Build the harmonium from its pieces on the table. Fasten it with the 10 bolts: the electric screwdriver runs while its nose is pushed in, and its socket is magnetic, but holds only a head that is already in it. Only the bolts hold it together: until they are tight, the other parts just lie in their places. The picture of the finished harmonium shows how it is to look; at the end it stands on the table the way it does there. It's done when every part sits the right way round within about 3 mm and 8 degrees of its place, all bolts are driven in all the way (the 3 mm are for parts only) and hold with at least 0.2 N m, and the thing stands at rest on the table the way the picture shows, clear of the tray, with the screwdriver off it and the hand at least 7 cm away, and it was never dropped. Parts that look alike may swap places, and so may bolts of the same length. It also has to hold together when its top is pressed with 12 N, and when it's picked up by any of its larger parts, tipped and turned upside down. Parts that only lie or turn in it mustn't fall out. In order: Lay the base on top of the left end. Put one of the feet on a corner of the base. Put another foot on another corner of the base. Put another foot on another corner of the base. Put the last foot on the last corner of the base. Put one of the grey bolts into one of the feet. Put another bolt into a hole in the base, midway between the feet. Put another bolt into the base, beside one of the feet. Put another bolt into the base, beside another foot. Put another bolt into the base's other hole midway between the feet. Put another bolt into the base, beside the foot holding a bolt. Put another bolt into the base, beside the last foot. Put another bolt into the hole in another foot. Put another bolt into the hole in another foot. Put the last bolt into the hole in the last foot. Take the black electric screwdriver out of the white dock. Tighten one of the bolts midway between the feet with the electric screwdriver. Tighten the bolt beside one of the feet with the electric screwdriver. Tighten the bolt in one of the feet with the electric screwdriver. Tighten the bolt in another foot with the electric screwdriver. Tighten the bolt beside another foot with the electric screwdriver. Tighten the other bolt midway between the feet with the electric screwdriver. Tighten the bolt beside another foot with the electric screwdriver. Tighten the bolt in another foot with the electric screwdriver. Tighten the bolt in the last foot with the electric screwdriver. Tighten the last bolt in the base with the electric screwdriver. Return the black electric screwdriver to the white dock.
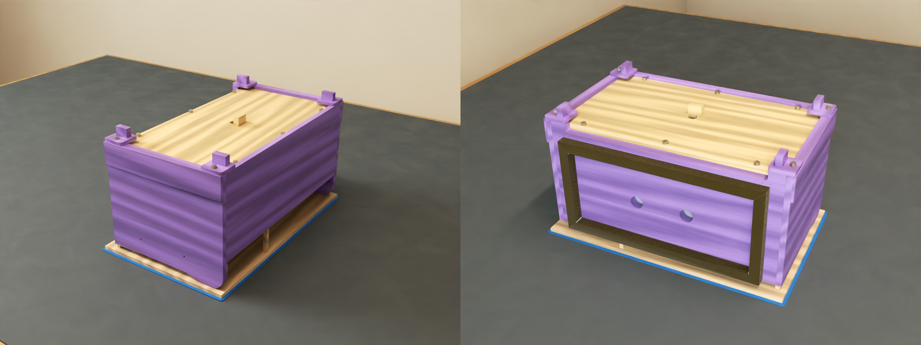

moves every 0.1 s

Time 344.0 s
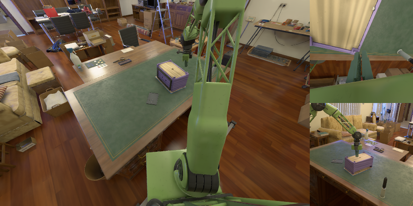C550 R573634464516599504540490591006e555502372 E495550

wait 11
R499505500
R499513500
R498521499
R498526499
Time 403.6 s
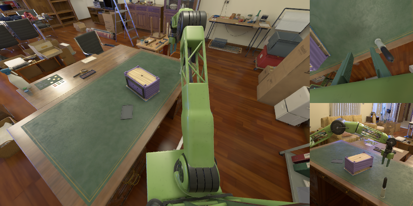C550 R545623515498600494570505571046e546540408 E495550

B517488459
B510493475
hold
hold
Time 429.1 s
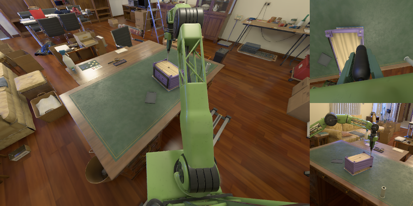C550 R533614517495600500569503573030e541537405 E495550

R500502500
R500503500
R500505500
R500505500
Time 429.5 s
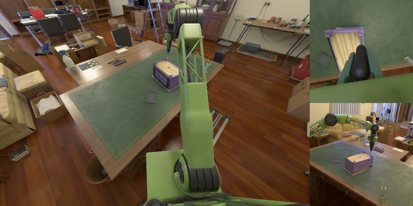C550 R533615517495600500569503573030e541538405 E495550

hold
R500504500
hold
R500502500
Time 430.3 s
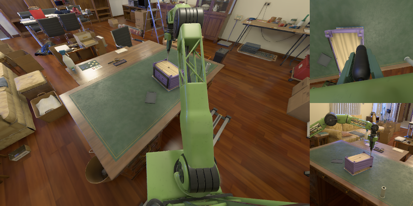C550 R533615517495600500569503573030e541537405 E495550

hold
hold
hold
hold
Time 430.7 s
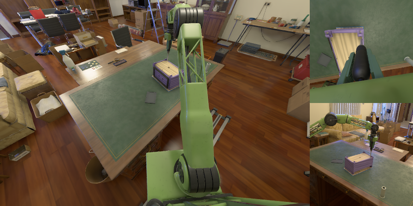C550 R533615517495600500569503573030e541537405 E495550

hold
hold
hold
hold
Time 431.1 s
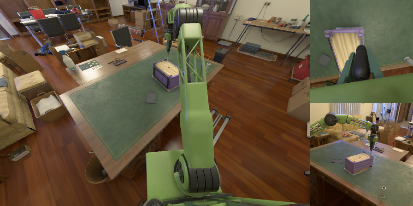C550 R533615517495600500569503573030e541537405 E495550

hold
hold
hold
hold
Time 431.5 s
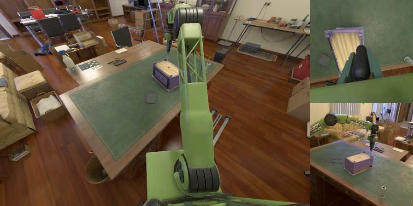C550 R533615517495600500569503573030e541537405 E495550

R500503499
R500504499
R500505500
R500505500
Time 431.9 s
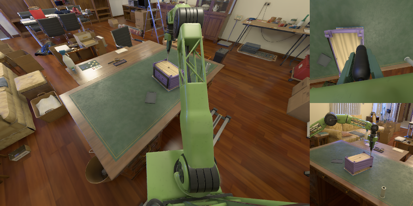C550 R533616517495600501569503573030e541537405 E495550

hold
hold
R500504500
R500505500
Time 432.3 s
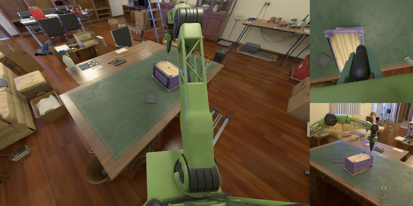C550 R533616517495600500569503573030e541537405 E495550

hold
hold
hold
hold
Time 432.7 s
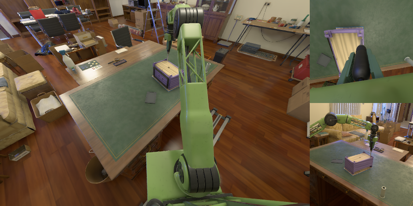C550 R533616517495600500569503573030e541537405 E495550

hold
R500504500
hold
hold
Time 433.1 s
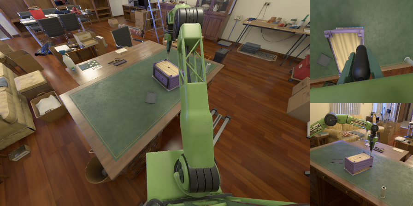C550 R533616517495600500569503573030e541537405 E495550

R500504500
hold
hold
R500504500
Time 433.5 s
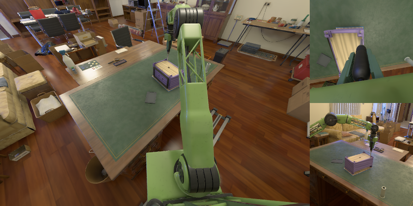C550 R533616517495600500569503573030e541537406 E495550

hold
hold
R500505500
hold
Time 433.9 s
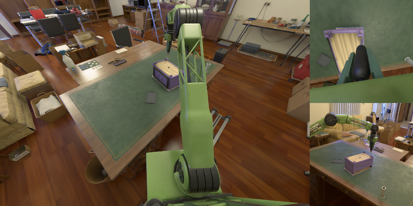C550 R533616517495600500569503573030e541538406 E495550

hold
hold
hold
R500505500
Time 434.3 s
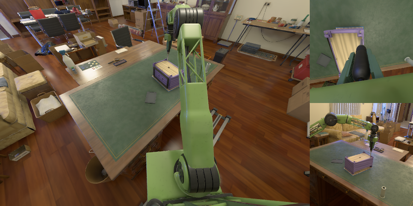C550 R533616517495600500569503573030e541538406 E495550

hold
R500505500
hold
hold
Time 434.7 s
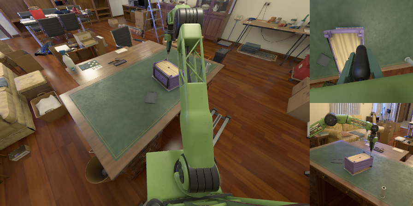C550 R533617517495600500569503573030e541538406 E495550

hold
hold
hold
hold
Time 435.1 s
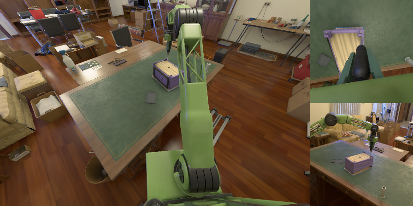C550 R533617517495600500569503573030e541538406 E495550

hold
hold
hold
hold
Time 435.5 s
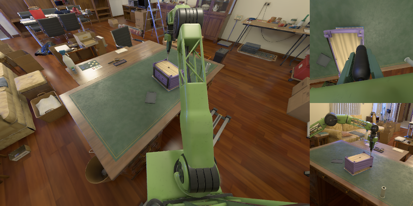C550 R533617517495600500568503573030e541538406 E495550

hold
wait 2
R500500500
R500494500
R500489500
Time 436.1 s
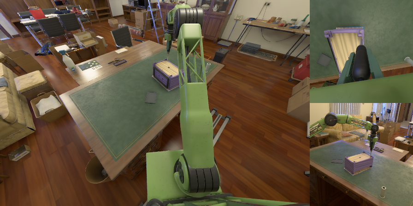C550 R533616517495600500569503573030e541538405 E495550

R498483502
R493476509
R488479516
R487492517
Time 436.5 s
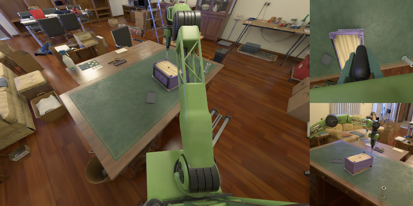C550 R530608520495600500569503573030e539542408 E495550

R490505513
R494511508
R498510503
R500507500
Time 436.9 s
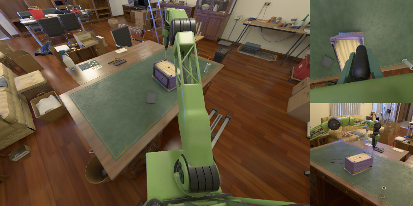C550 R527610524496600500569503573030e537548412 E495550

R500504499
R500502500
R500503500
R500504501
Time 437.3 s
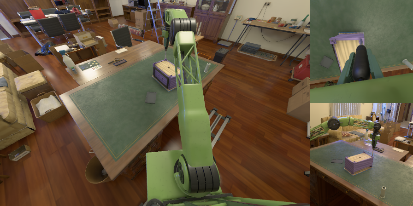C550 R527612524495600500569503573030e538548412 E495550

R500505501
R500506501
R500506501
R500505500
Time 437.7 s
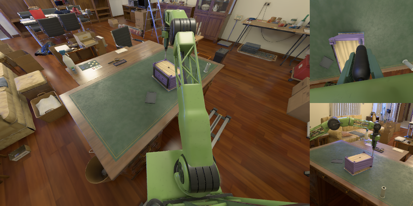C550 R527613525495600500569503573030e537548412 E495550

hold
R500502500
R500502500
R500501500
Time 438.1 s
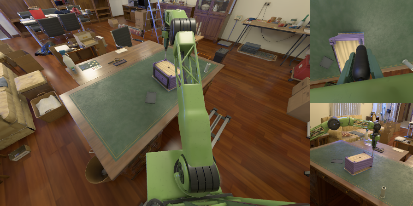C550 R527613524495600500569503573030e537548412 E495550

R500500500
R500501500
hold
hold
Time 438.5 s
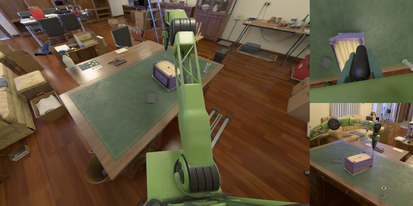C550 R527613524495600500569503573030e537548412 E495550

hold
hold
hold
hold
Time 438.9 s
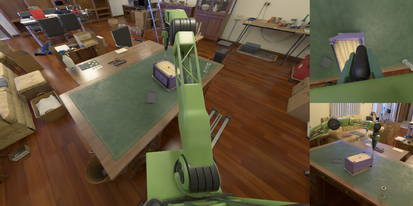C550 R527613524495600500569503573030e537548412 E495550

hold
hold
hold
hold
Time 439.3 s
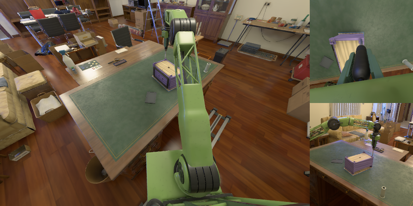C550 R527613524495600500569503573030e537548412 E495550

hold
R500503500
R500505500
R500505500
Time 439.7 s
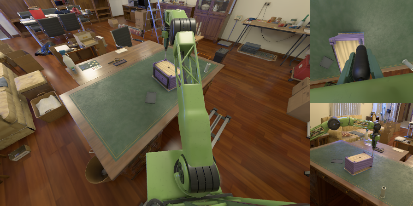C550 R527613524495600500569503573030e537548412 E495550

R500505500
hold
hold
R501504500
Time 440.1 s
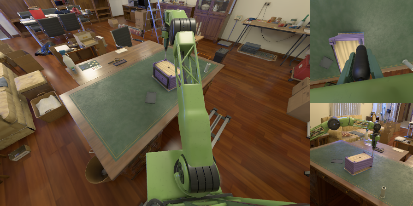C550 R527613525495600500569503573030e537548412 E495550

hold
hold
R500505500
hold
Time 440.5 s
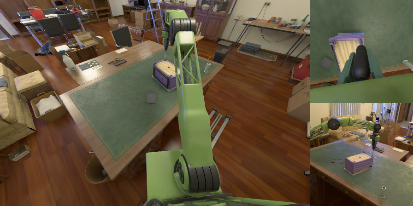C550 R527614525495600500569503573030e538548412 E495550

hold
hold
hold
hold
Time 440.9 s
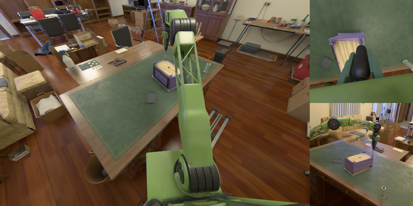C550 R527614524495600500569503573030e537548412 E495550

hold
R500505500
hold
hold
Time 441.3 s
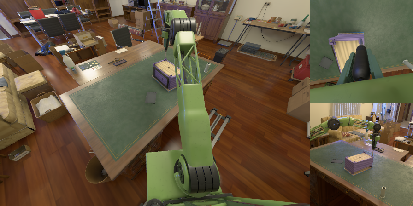C550 R527614524495600500569503573030e537548412 E495550

hold
hold
hold
hold
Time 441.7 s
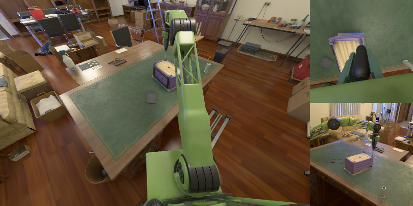C550 R527614524495600500569503573030e537548412 E495550

hold
hold
R500505500
hold
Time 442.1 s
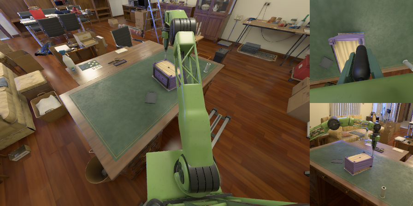C550 R527614524495600500569503573030e537548412 E495550

R500505500
R500506500
hold
hold
